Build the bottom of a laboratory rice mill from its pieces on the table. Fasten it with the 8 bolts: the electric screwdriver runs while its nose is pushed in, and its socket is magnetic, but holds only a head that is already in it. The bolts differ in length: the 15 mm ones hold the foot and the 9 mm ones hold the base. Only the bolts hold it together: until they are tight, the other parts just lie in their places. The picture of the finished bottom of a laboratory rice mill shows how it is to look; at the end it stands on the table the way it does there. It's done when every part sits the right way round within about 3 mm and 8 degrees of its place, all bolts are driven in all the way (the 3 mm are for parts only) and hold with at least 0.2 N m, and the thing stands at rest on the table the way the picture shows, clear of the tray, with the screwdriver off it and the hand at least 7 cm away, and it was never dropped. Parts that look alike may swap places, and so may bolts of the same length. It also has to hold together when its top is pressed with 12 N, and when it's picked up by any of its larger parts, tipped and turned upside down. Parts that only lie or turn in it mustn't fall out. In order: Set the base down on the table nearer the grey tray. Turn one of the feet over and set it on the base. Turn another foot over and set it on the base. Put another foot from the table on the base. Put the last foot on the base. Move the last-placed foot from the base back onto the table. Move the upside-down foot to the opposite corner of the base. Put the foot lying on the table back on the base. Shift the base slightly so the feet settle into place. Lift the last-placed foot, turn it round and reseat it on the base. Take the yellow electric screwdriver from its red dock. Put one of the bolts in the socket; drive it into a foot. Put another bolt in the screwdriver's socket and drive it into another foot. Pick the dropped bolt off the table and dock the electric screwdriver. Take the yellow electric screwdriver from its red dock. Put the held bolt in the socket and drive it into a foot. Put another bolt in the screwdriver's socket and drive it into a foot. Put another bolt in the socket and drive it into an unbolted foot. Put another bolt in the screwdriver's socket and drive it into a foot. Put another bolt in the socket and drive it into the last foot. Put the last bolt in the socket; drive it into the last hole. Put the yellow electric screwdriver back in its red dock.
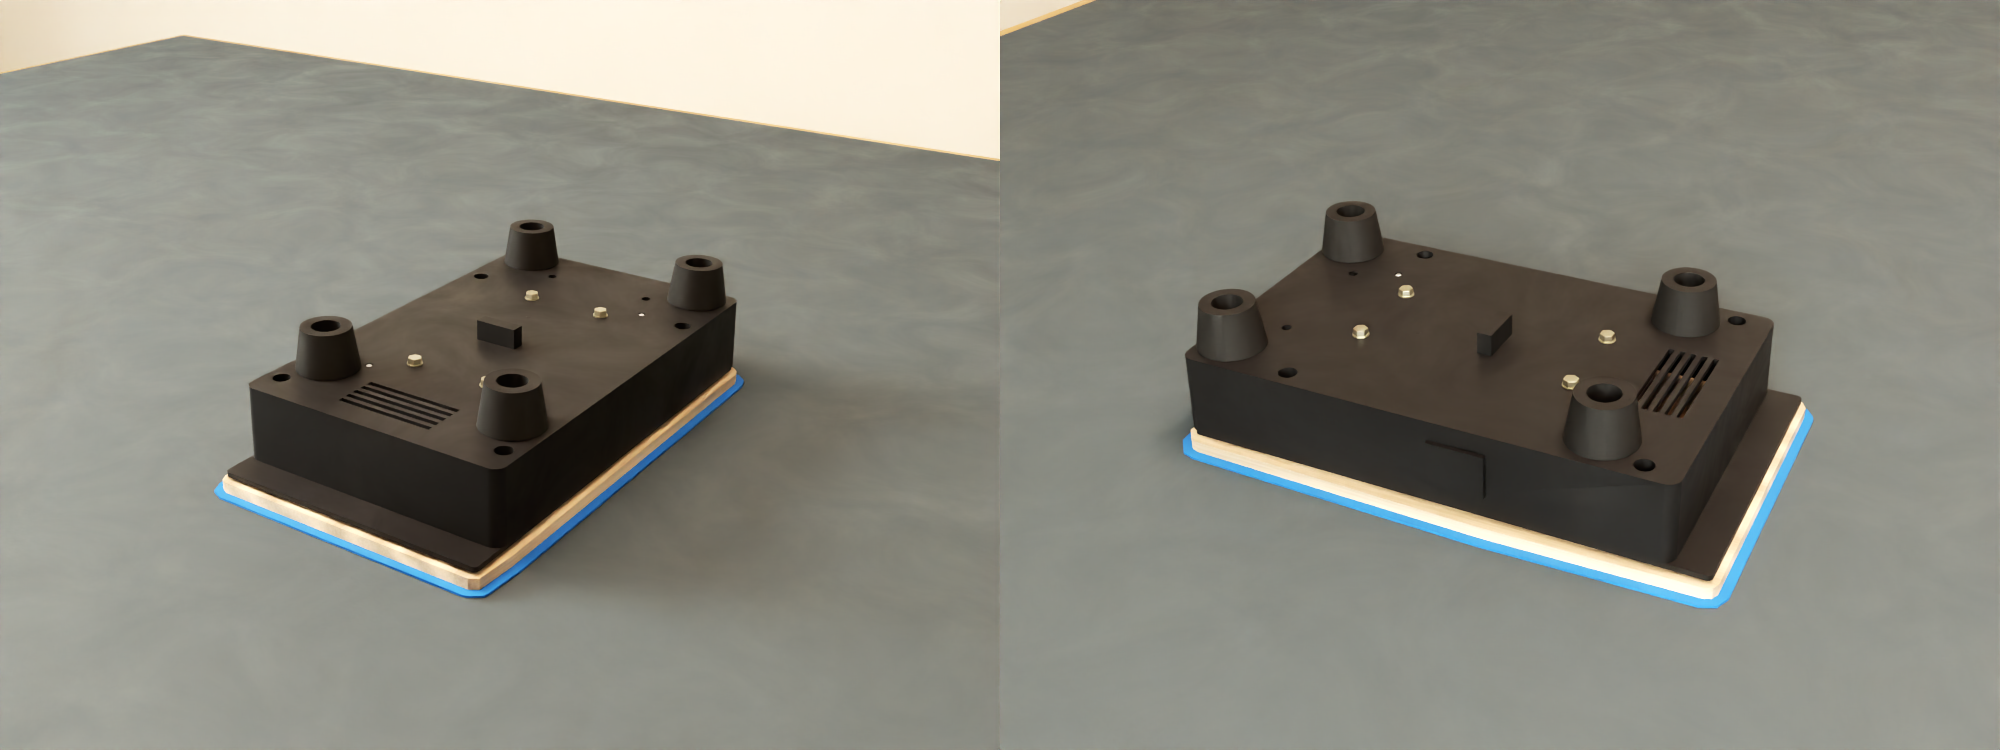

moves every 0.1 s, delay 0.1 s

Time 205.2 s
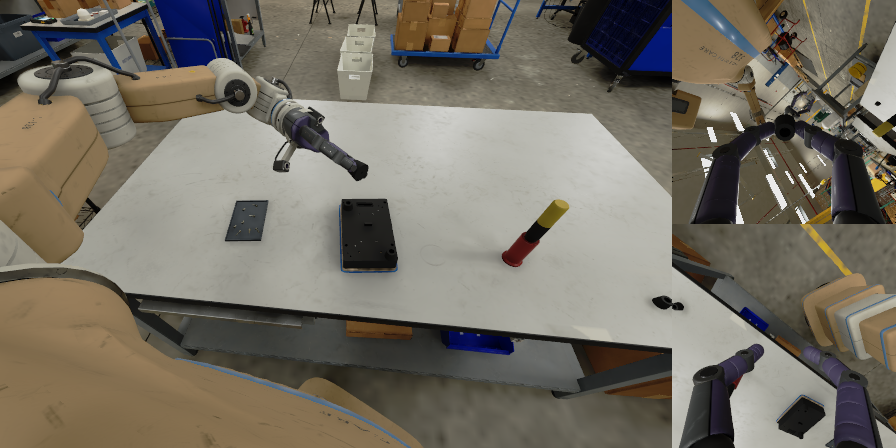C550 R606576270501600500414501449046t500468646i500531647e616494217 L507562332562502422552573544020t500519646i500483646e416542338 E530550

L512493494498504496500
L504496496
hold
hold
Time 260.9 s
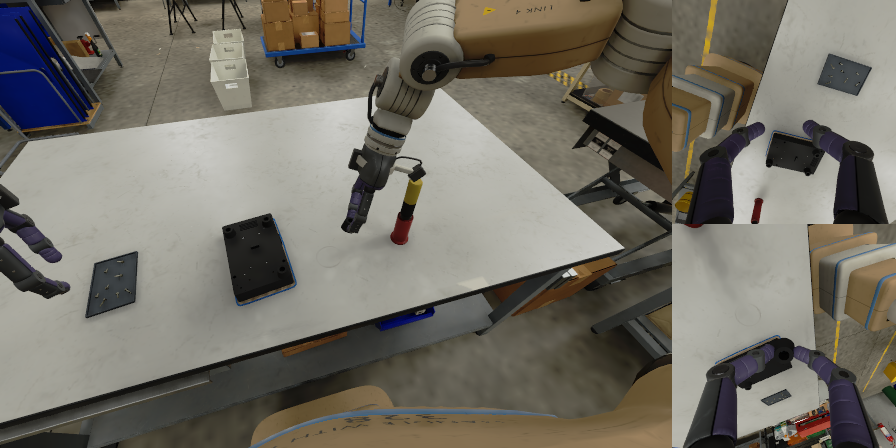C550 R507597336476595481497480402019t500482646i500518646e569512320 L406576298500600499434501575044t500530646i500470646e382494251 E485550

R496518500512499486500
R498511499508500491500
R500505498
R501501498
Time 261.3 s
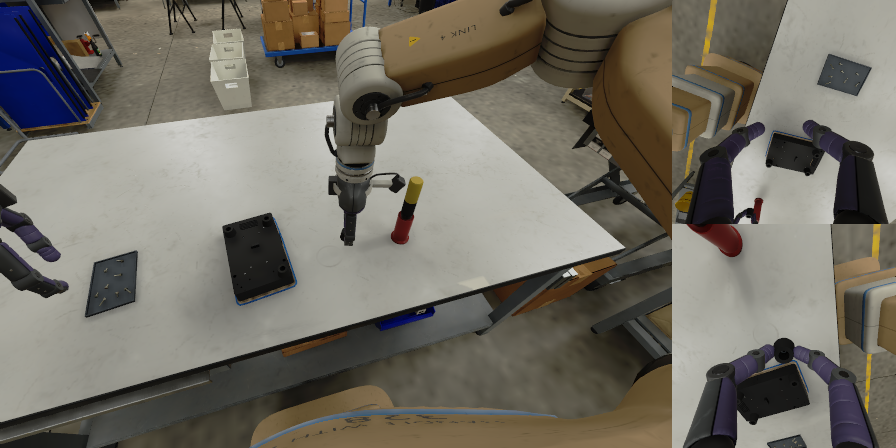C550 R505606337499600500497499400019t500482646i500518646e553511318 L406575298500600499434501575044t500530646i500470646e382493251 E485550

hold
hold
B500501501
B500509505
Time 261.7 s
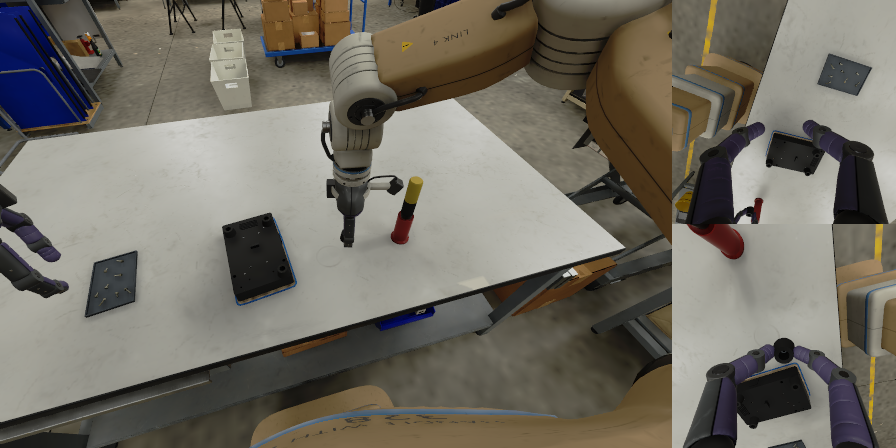C550 R505606337500600500497500400019t500482646i500518646e552511318 L406575298500600499434501575044t500530646i500470646e382493251 E485550

B499523511
B498537518
B498548525
B497555529
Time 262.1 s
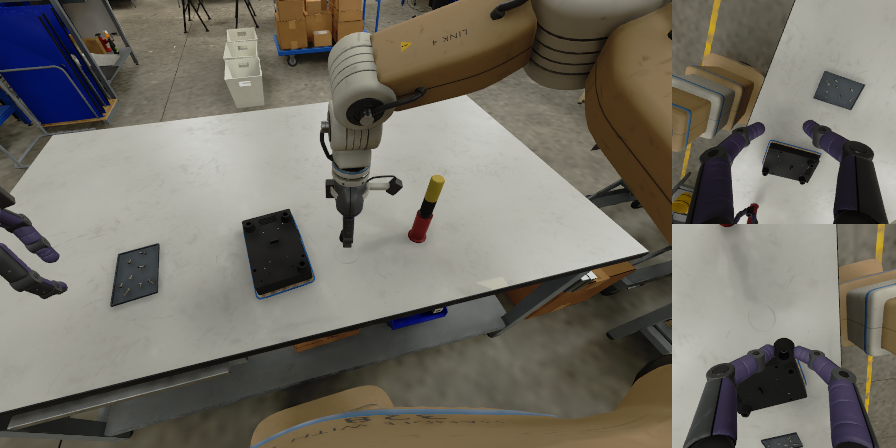C550 R504606336499600500497500400019t500482646i500518646e554511318 L405575297500600499434501575044t500530646i500470646e383494252 E485550

B497556529
B497555528
B497548525
B498538520
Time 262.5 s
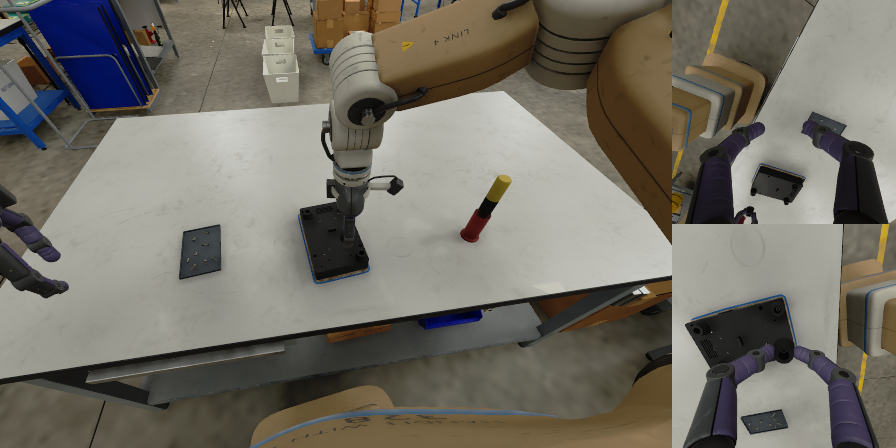C550 R505606337500600500497500400019t500482646i500518646e556511318 L406576298501600499434501575044t500530646i500470646e386493253 E485550

B499523512
hold
hold
hold
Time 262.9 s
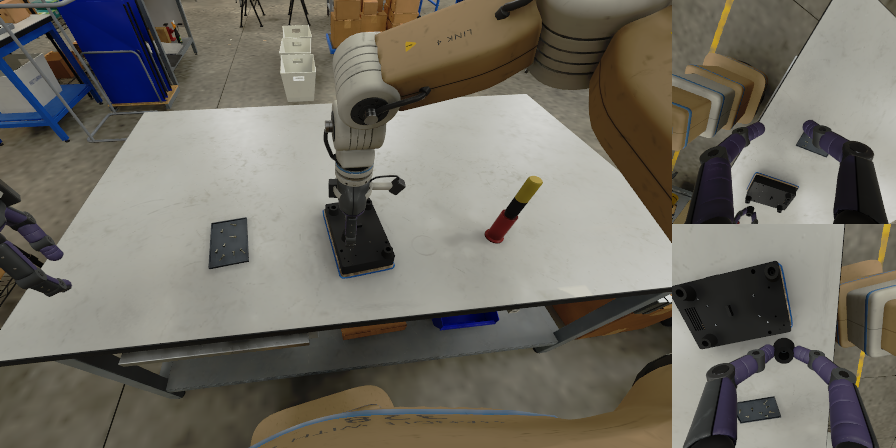C550 R506606337500600500497500400019t500482646i500518646e554512318 L407575298500600499434501575044t500530646i500470646e384493252 E485550

hold
hold
hold
hold
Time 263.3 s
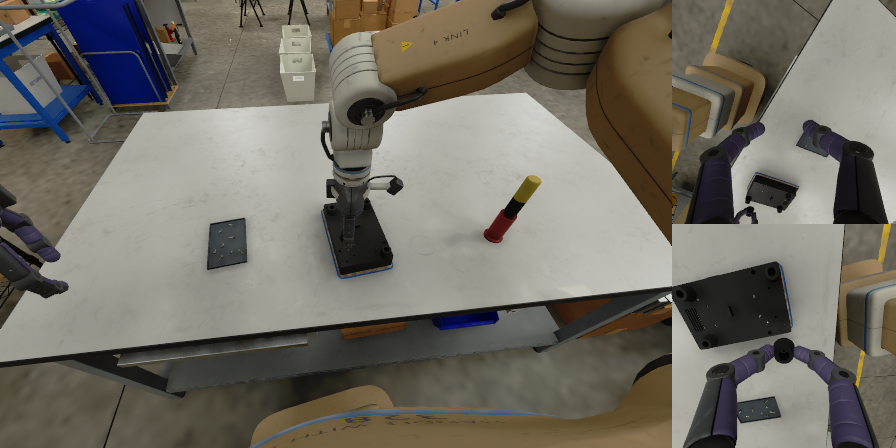C550 R505606337500600500497500400019t500482646i500518646e552511318 L406576298501600499434501575044t500530646i500470646e382494251 E485550

hold
hold
hold
hold
hold
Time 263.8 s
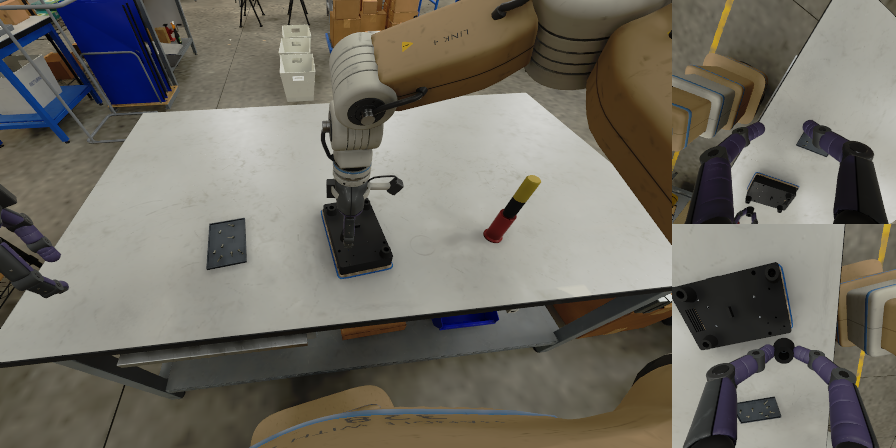C550 R505606337499600500497500400019t500482646i500518646e552511318 L406575298500600499434501575044t500530646i500470646e382493251 E485550

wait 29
R501500499
R502506499
R503513498
R503520498500501501500
R503526498
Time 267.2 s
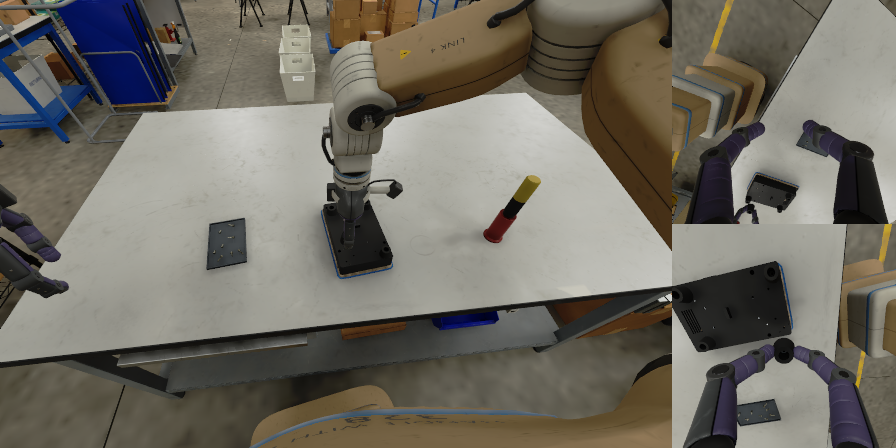C550 R505609337499600500497500400019t500482646i500518646e552513319 L406575298500600499434501575044t500530646i500470646e382493251 E485550

R502525499501501500500
R502522499
R501519499
R501516499
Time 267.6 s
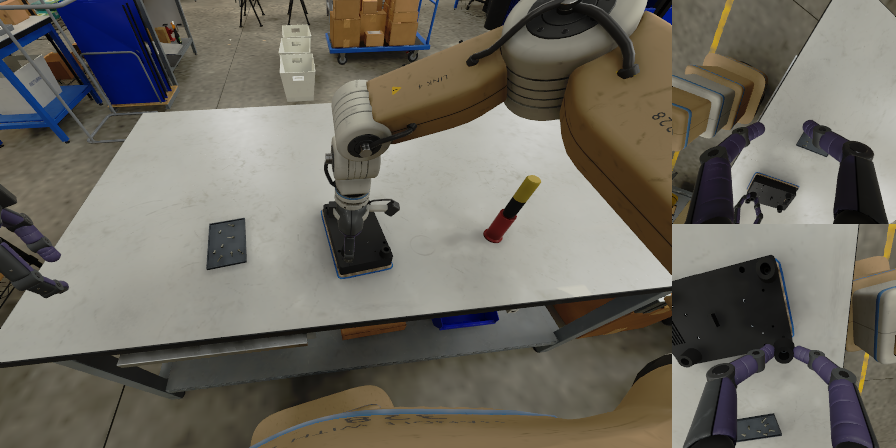C550 R506620336499600501495500400019t500482646i500517646e551521320 L406575298500600499434501575044t500530646i500470646e382493251 E485550

R502512499
R502507500
R501503499
hold
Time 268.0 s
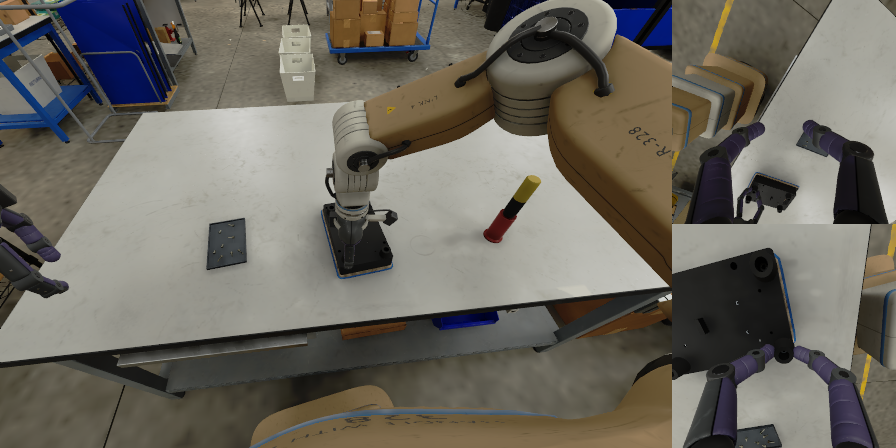C550 R506626337499600501495501400019t500482646i500517646e550525321 L406575298500600499434501575044t500530646i500470646e382493251 E485550

hold
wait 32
Rt500507498i500490497
R501501499t500506498i500491497
R501503499t500505498i500492497
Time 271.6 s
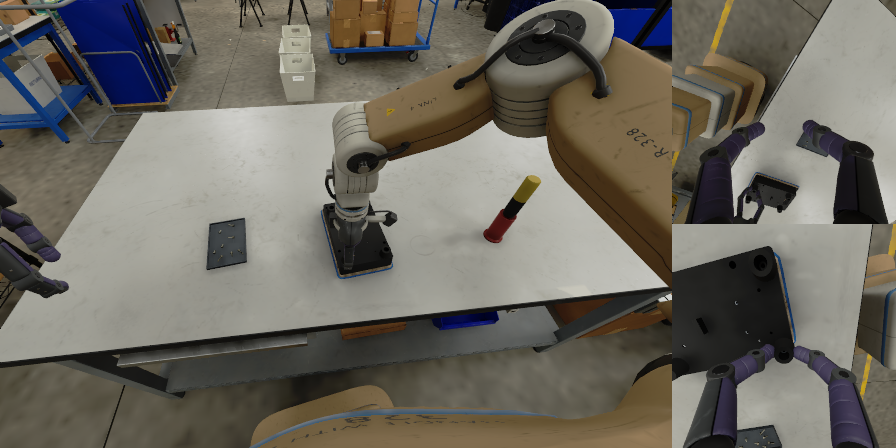C550 R506626336499600501495501400019t500482646i500518646e550525321 L406575298500600499434501575044t500530646i500470646e382493251 E485550

R501503499i500492498
R501502499t500505499i500493498
R501502499
R501501500t500504499
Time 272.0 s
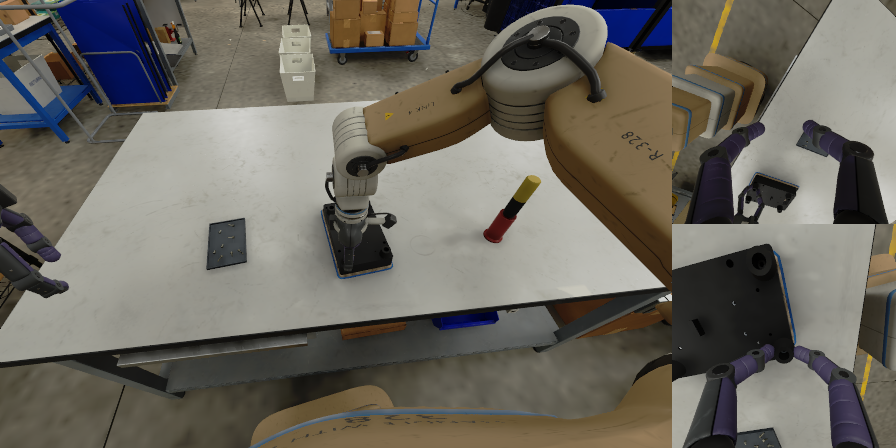C550 R506628336499600501495501400020t500482646i500518646e549527321 L406575298500600499434501575044t500530646i500470646e382493251 E485550

R501501500
Ri500494498
R501498499
hold
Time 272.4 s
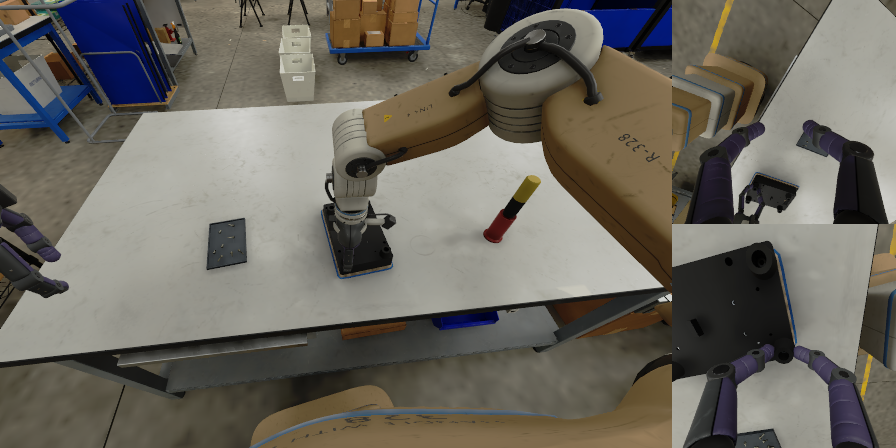C550 R506629337499600501495501400020t500481646i500518646e549527321 L406575298500600499434501575044t500530646i500470646e382493251 E485550

hold
hold
hold
hold
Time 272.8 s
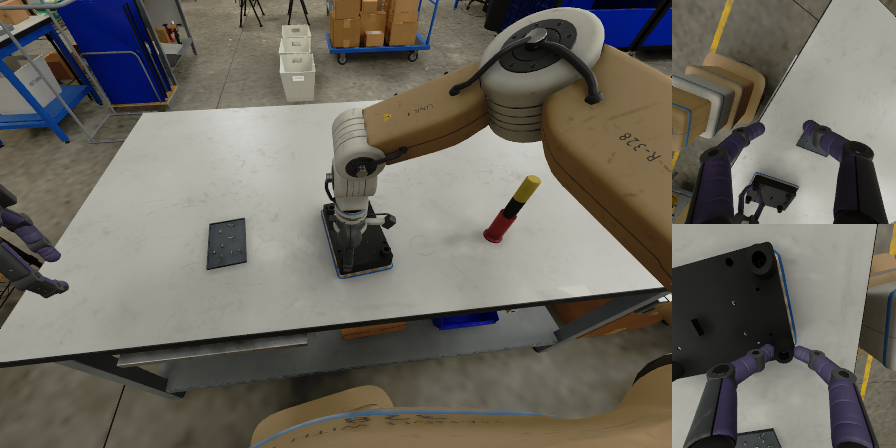C550 R506628337499600501495501400020t500481646i500518646e549527321 L406575298500600499434501575044t500530646i500470646e382493251 E485550

hold
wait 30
R501500500
hold
R501500499500498500500
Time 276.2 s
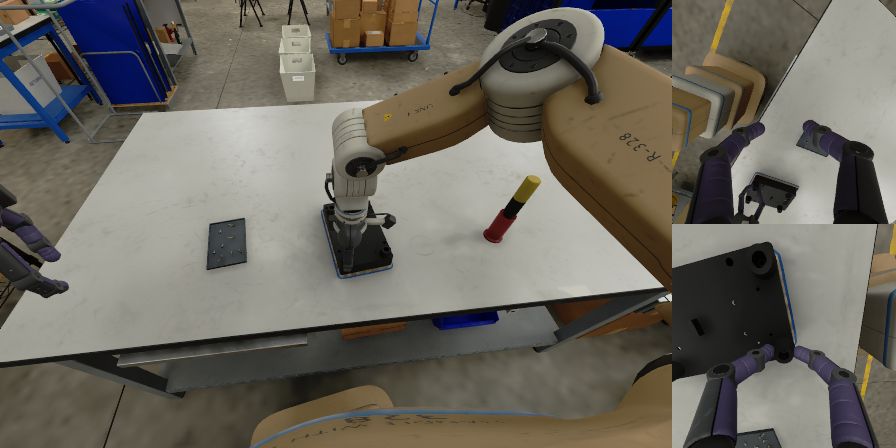C550 R506629337499600501495501400020t500482646i500518646e549527321 L406575298500600499434501575044t500530646i500470646e382493251 E485550

hold
R501499499
R501499499500502500500
R502499499500503500500
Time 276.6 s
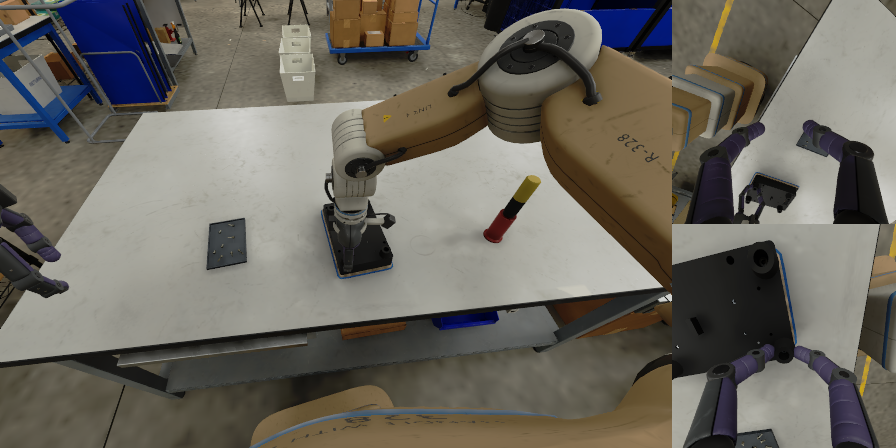C550 R506629337499600500497500400020t500482646i500518646e549527321 L406575298500600499434501575044t500530646i500470646e382493251 E485550

R502499499500503500500
R502499499500501500500
R501499500501498500500
hold
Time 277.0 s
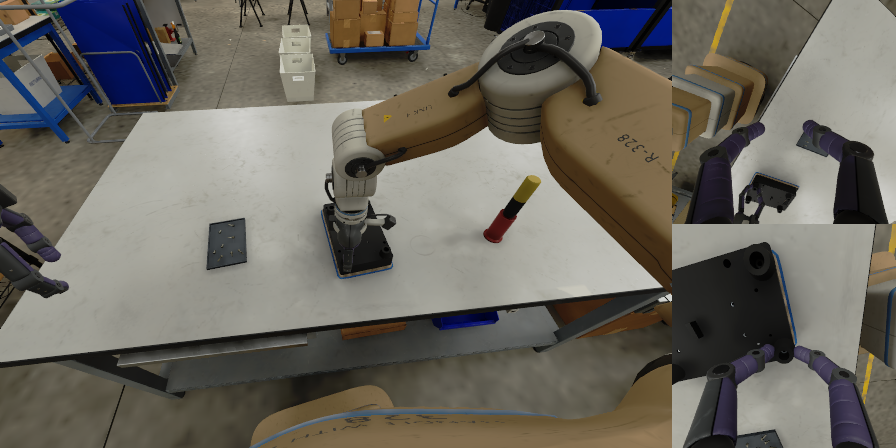C550 R506629337500600500494500400020t500482646i500518646e549527321 L406575298500600499434501575044t500530646i500470646e382493251 E485550

R501499499
hold
hold
hold
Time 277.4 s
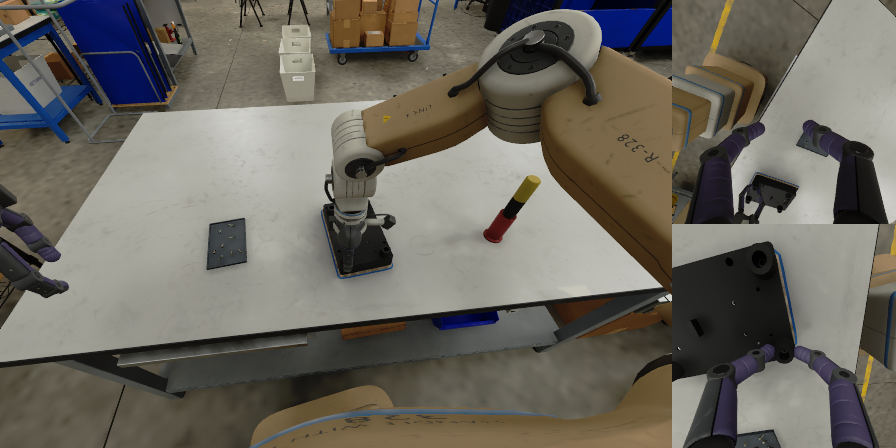C550 R506629337500600501496501400020t500482646i500518646e549527321 L406575298500600499434501575044t500530646i500470646e382493251 E485550

hold
R501500499
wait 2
Rt500503499
Re511526504
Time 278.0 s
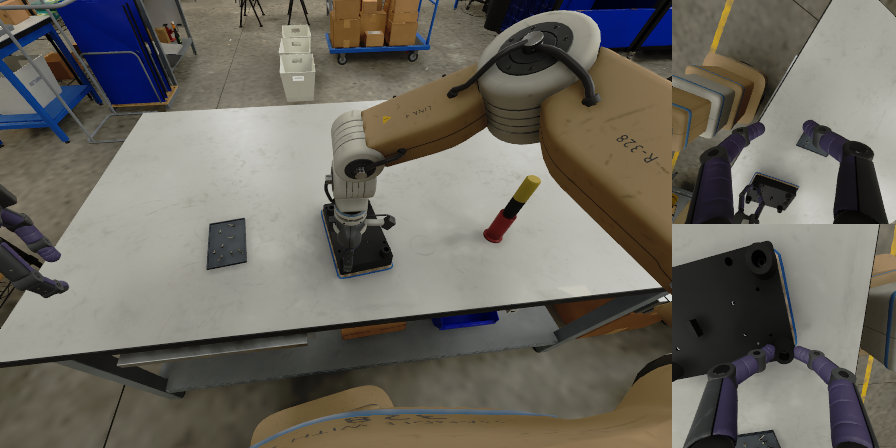C550 R506629337500600501496501400017t500483646i500517646e549527321 L406575298500600499434501575044t500530646i500470646e382493251 E485550

Le501501502
hold
Ri500495499
hold
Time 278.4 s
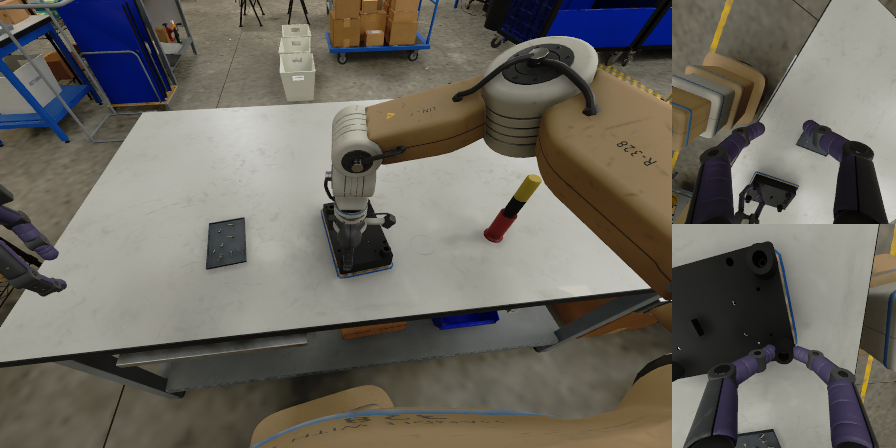C550 R506629337499600501496501400015t500484645i500516646e551533322 L406575298500600499434501575044t500530646i500470646e382493251 E485550

hold
hold
Rt500503500
hold
Rt500503499
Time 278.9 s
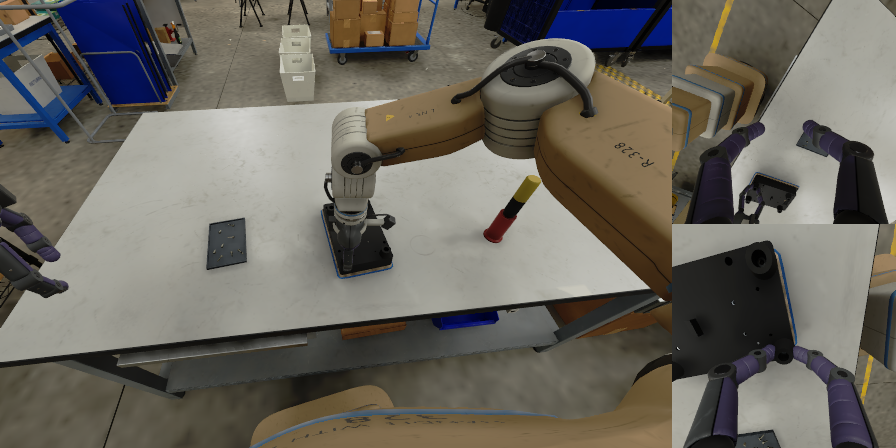C550 R506629337500600501496501400015t500484645i500515646e551533322 L406575298500600499434501575044t500530646i500470646e382493251 E485550

Ri500495499
hold
Ri500494498
hold
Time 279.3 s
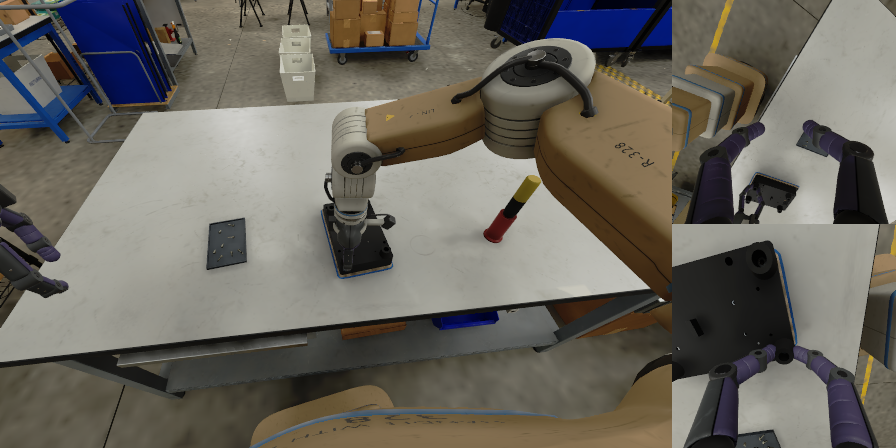C550 R506629337500600501496501400014t500485645i500516646e551533322 L406575298500600499434501575044t500530646i500470646e382493251 E485550

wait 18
R501499500
hold
R500499500
R500499500500499500500t500502500
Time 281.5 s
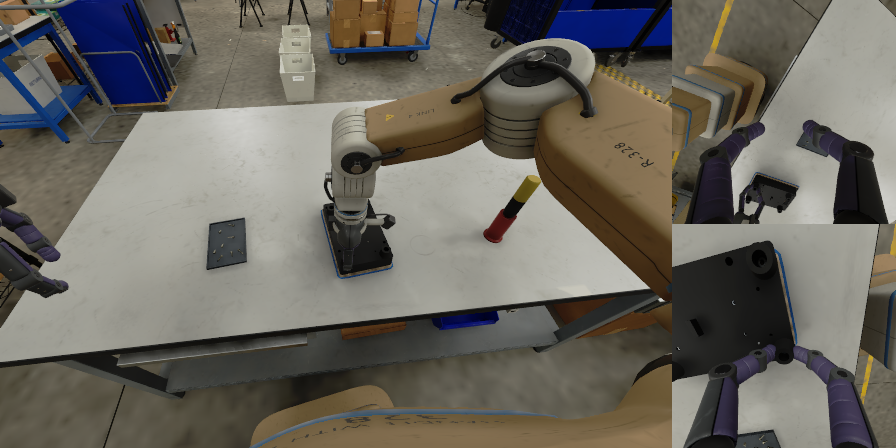C550 R506629337500600501496501400014t500485645i500516646e551533322 L406575298500600499434501575044t500530646i500470646e382493251 E485550

R500499499500496501500
R501499499
R501499499500501500500t500502499
R502499499500505500500
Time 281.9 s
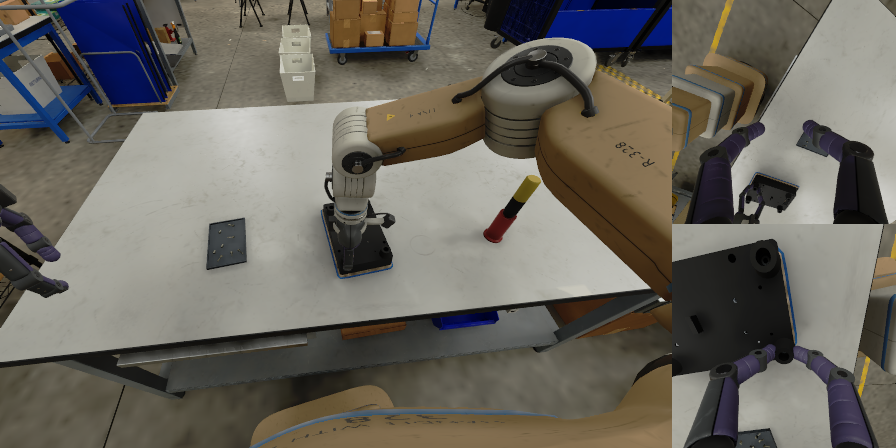C550 R506629337499600501499501400014t500485646i500516646e552533322 L406575298500600499434501575044t500530646i500470646e382493251 E485550

R502499500500506500500
R501499500500505500500
R500499500500500500500
R500499500501496500500
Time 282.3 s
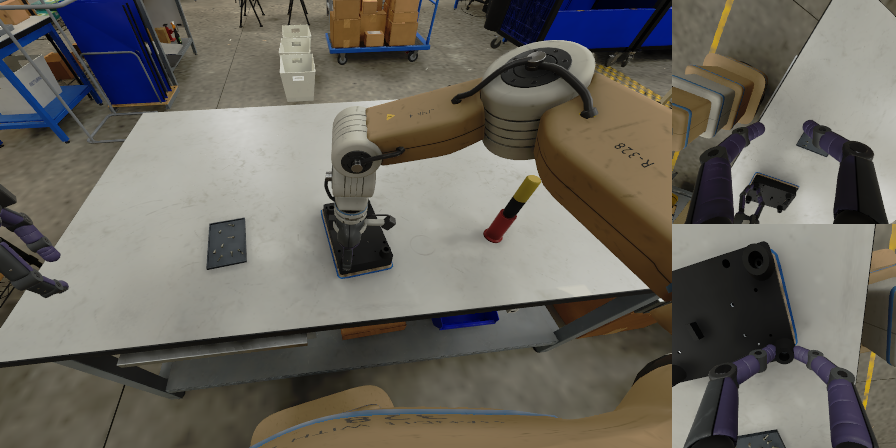C550 R506629337499600501492501400015t500485645i500516646e552533322 L406575298500600499434501575044t500530646i500470646e382493251 E485550

R501499500
R501499499
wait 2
Ri500493498
hold
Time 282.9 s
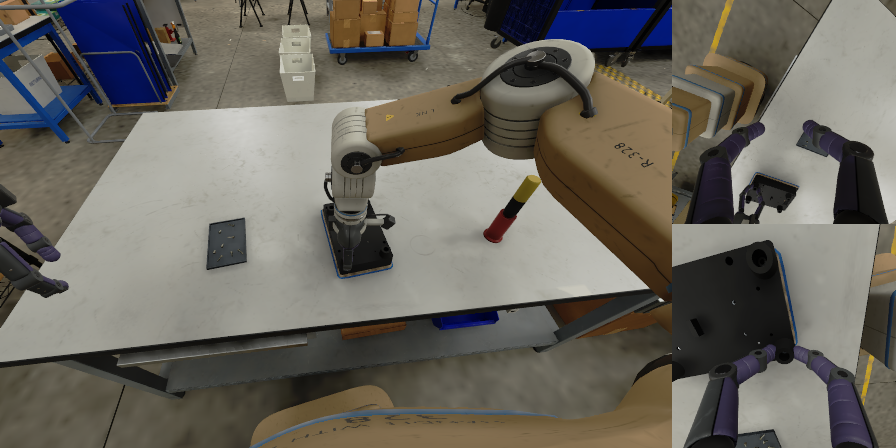C550 R506629337499600501495501400014t500485645i500516646e551533322 L406575298500600499434501575044t500530646i500470646e382493251 E485550

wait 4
Re505524501
hold
hold
hold
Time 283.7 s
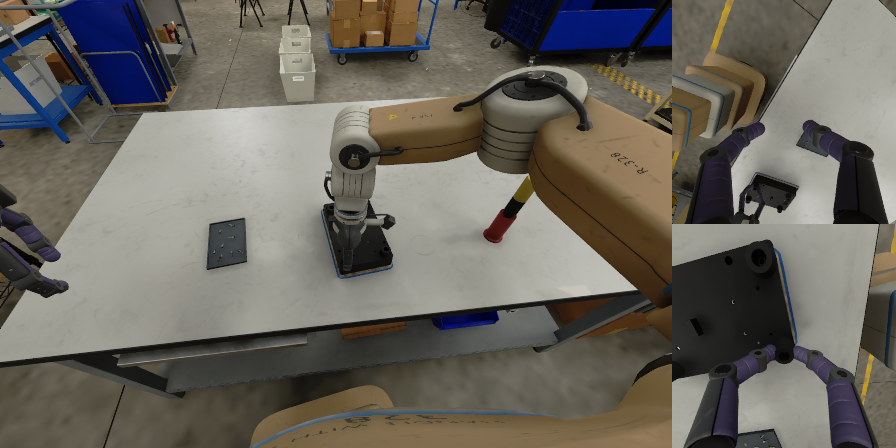C550 R506629337499600501495501400015t500485645i500516646e553539322 L406575298500600499434501575044t500530646i500470646e382494251 E485550

hold
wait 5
Rt500501500
hold
hold
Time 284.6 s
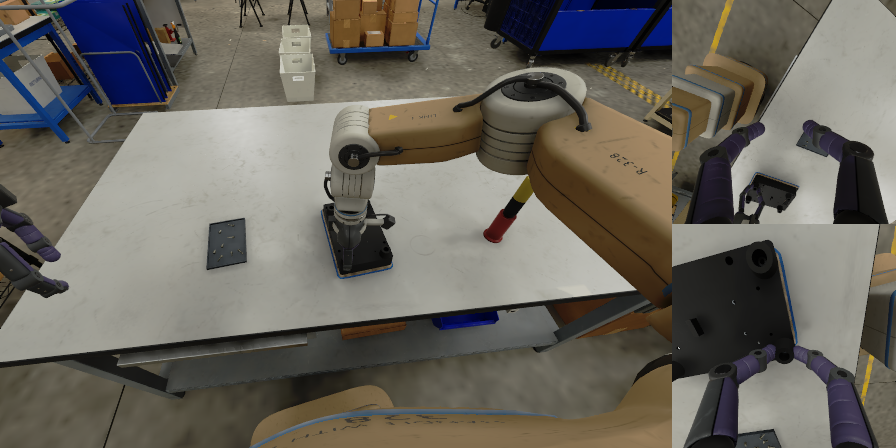C550 R506629337499600501495501400015t500484645i500516646e553539322 L406575298500600499434501575044t500530646i500470646e382494251 E485550

hold
Rt500502499
hold
hold
hold
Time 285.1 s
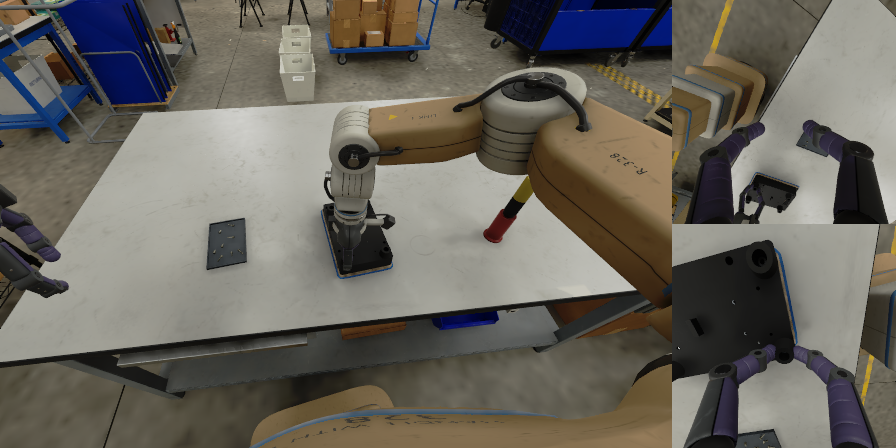C550 R506629337499600501495501400015t500484645i500516646e553539322 L406575298500600499434501575044t500530646i500470646e382494251 E485550

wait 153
Rt500501500i500494498
Ri500498499
Rt500499500i500501500
Rt500497500i500503500
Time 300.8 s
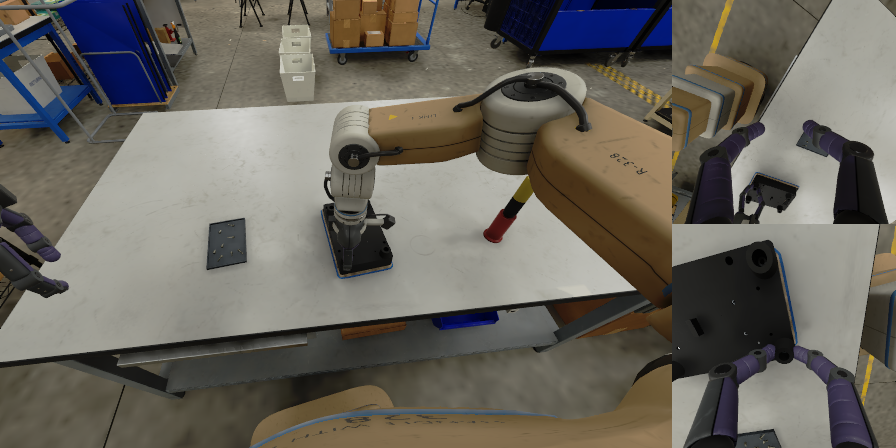C550 R506629337499600501495501400015t500484646i500516646e553539322 L406575298500600499434501575044t500530646i500470646e382494251 E485550

Rt500495500i500505500
Rt500493500i500508500
Rt500494500
Ri500503500
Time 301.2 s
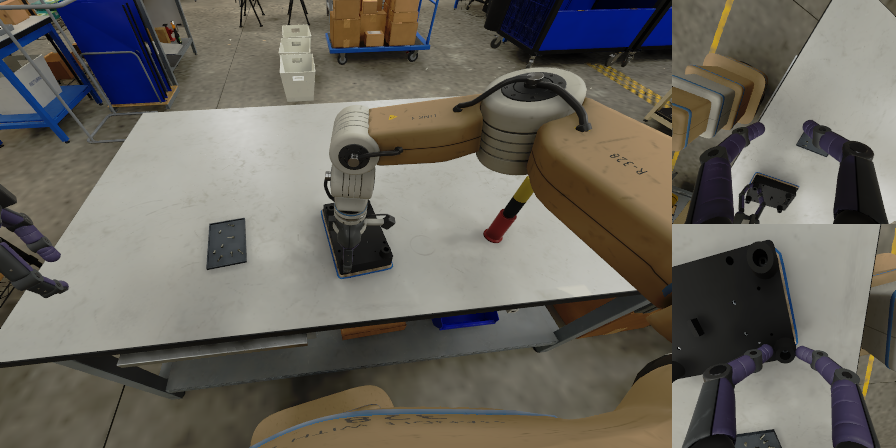C550 R506629337499600501495501400028t500478646i500523646e553539322 L406575298500600499434501575044t500530646i500470646e382493251 E485550

Rt500496500i500503500
hold
R501498499e498496500
R501497499
R501496499e497494499
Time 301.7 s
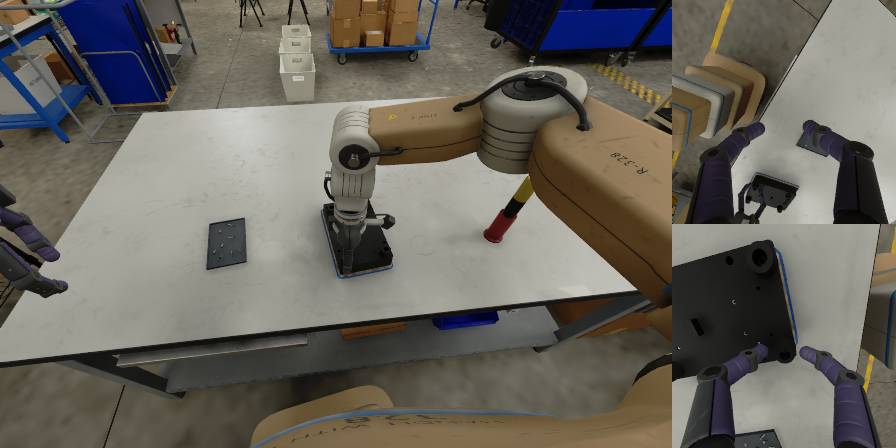C550 R506628337499600501495501400036t500473646i500526646e553537322 L406575298500600499434501575044t500530646i500470646e382493251 E485550

R501496499
hold
hold
hold
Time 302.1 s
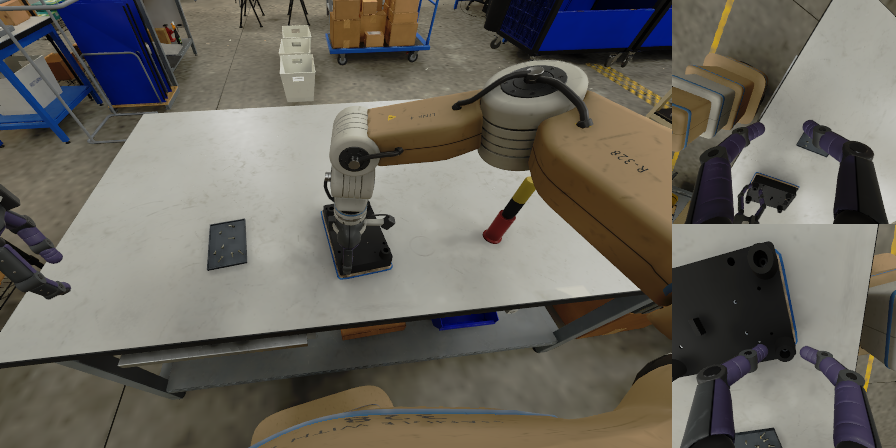C550 R506629337499600501495501400037t500473646i500526646e553537322 L406576298500600499434501575044t500530646i500470646e382494252 E485550

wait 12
Rt500502500i500496499
R501501498t500505499i500491498
R501502498t500507498i500489497
R501502498t500498501i500503501
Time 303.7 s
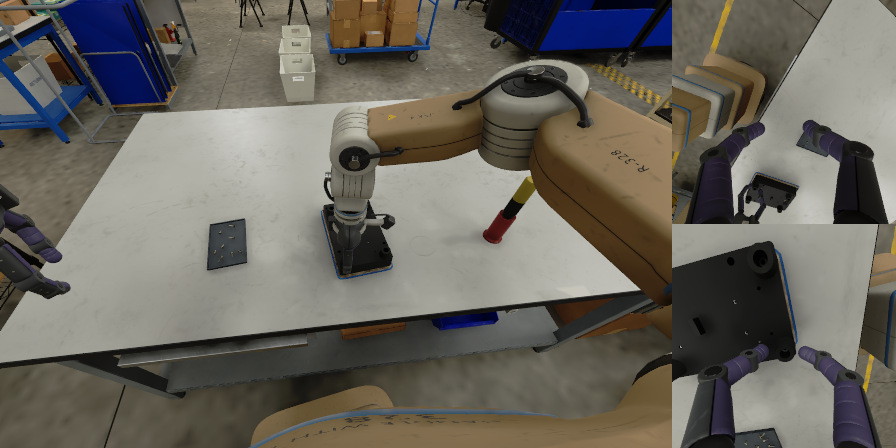C550 R506629337499600501495501400031t500475645i500523646e553537322 L406576298500600499434501575044t500530646i500470646e382494251 E485550

hold
Ri500508502
Rt500505500i500497501
Ri500496500
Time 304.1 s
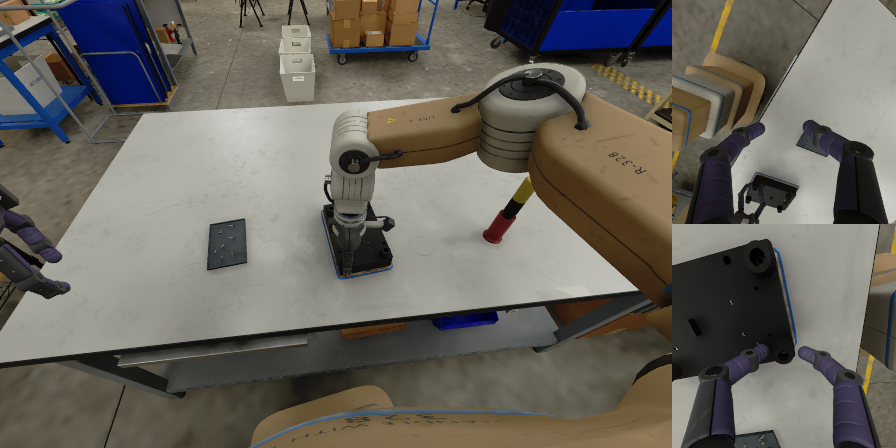C550 R506630336499600501495501400035t500474646i500525646e553538322 L406576298500600499434501575044t500530646i500470646e382494251 E485550

Ri500495500
Rt500505500i500495500
Rt500505500i500495500
Rt500502500i500495500
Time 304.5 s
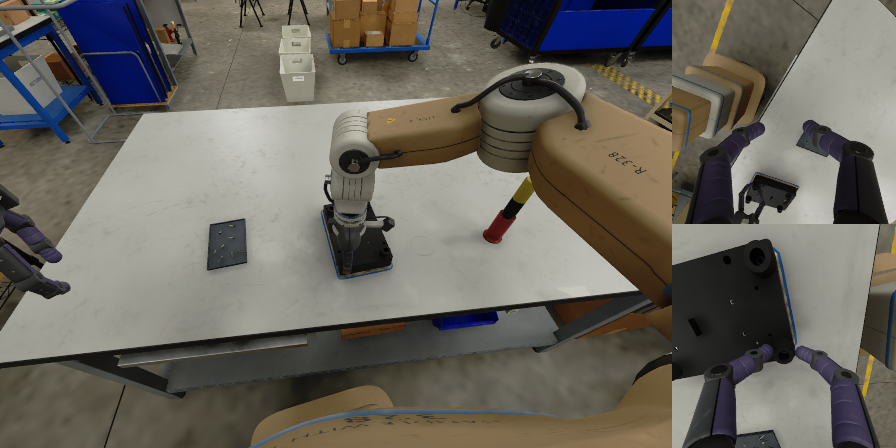C550 R505630336499600501495501400024t500480646i500520647e553538322 L406576298500600499434501575044t500530646i500470646e382494251 E485550

Rt500502499i500497499
R501498499t500505498i500492497
R501497499t500508497i500488495
R501495499
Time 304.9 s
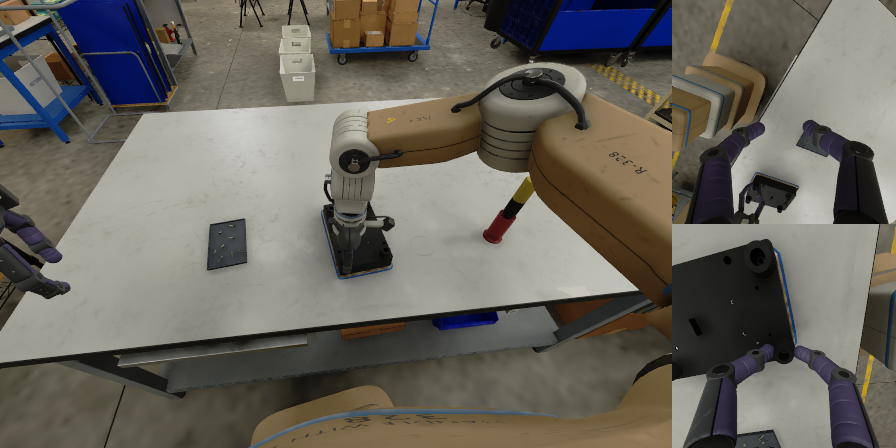C550 R505630337499600501495501400020t500481646i500518647e553538322 L406576298500600499434501575044t500530646i500470646e382494251 E485550

R501494499t500509497
R501492499
R501490499e498489500
R502487499
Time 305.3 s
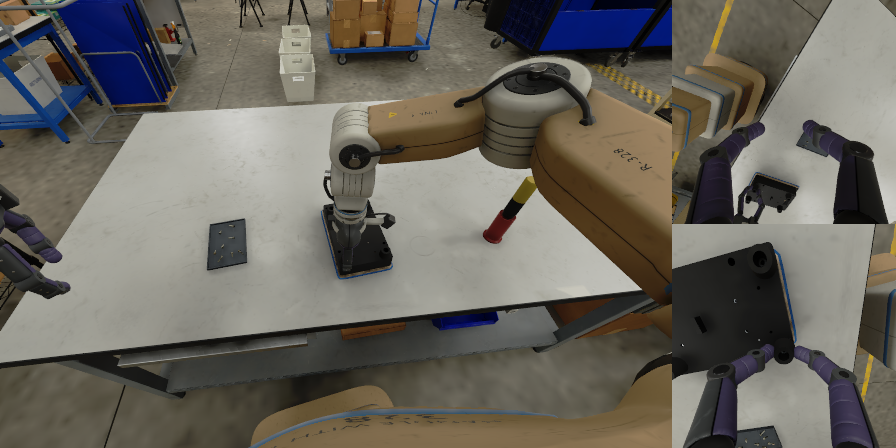C550 R505627336499600501495501400020t500482646i500518646e553536322 L406576298500600499434501575044t500530646i500470646e382494251 E485550

R502485498
R501489499
R501497499499500500500
hold
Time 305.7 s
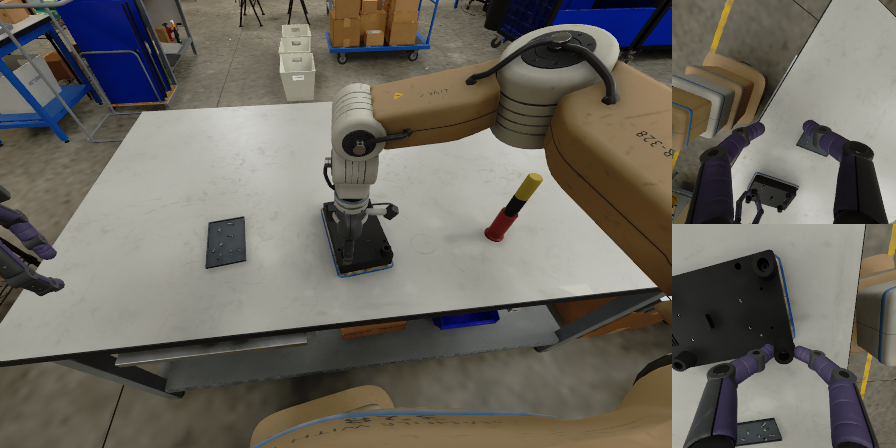C550 R506621336499600501495501400019t500482646i500518646e554530322 L406574298500600499434501575044t500530646i500470646e382493251 E485550

hold
hold
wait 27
R502495499i500489497
R503492500500499500500e500492499
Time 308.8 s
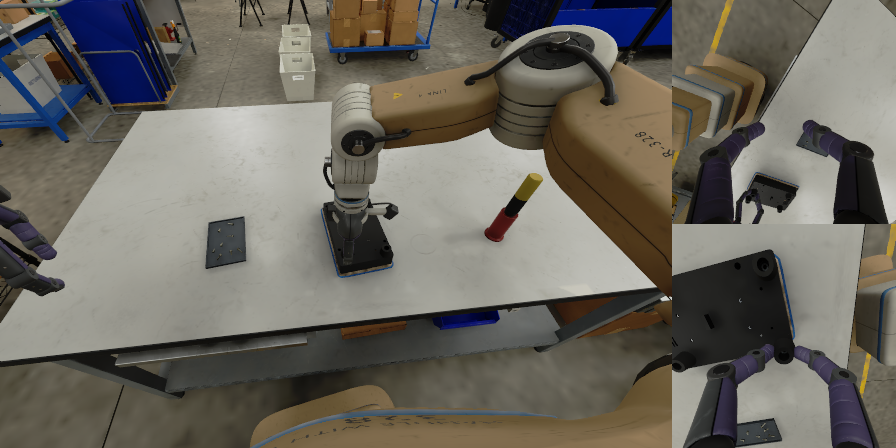C550 R506621336499600501495501400019t500482646i500518646e553530322 L406574298500600499434501575044t500530646i500470646e383493251 E485550

R510489505500497500500
R519489509500495500500i500488496e513487501
R531492515500492501500
R540497519500490501500
